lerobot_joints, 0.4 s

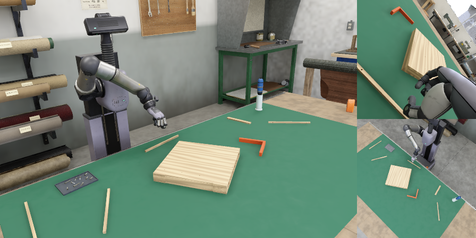R joints 129 13 54 123 -111 -56 109, 424 61 91, 0 0 -100, 99 13 0, 9, tips 14 24 90, 15 55 91, 5 37 62, -8 33 55. Torso joints 662. Base. Camera 1525 -663 654, -74 57 -37, 62 78 -4
{"j1.pos": 129.3, "j2.pos": 13.0, "j3.pos": 54.2, "j4.pos": 122.6, "j5.pos": -110.8, "j6.pos": -55.5, "j7.pos": 109.0, "grip.pos": 11, "thumb_x.pos": 14.3, "thumb_y.pos": 24.1, "thumb_z.pos": 90.1, "index_x.pos": 14.6, "index_y.pos": 55.0, "index_z.pos": 91.3, "middle_x.pos": 5.3, "middle_y.pos": 36.8, "middle_z.pos": 62.3, "ring_x.pos": -8.3, "ring_y.pos": 33.4, "ring_z.pos": 55.0, "t1.pos": 662.5, "forward.pos": 0.0, "left.pos": 0.0, "turn_left.pos": 0.0}

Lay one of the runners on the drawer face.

{"j1.pos": 124.6, "j2.pos": 10.2, "j3.pos": 51.3, "j4.pos": 121.7, "j5.pos": -117.8, "j6.pos": -55.3, "j7.pos": 114.7, "grip.pos": 11, "thumb_x.pos": 14.3, "thumb_y.pos": 24.0, "thumb_z.pos": 90.2, "index_x.pos": 14.6, "index_y.pos": 55.1, "index_z.pos": 91.3, "middle_x.pos": 5.3, "middle_y.pos": 36.9, "middle_z.pos": 62.4, "ring_x.pos": -8.2, "ring_y.pos": 33.4, "ring_z.pos": 55.1, "t1.pos": 662.5, "forward.pos": 0.0, "left.pos": 0.0, "turn_left.pos": 0.0}
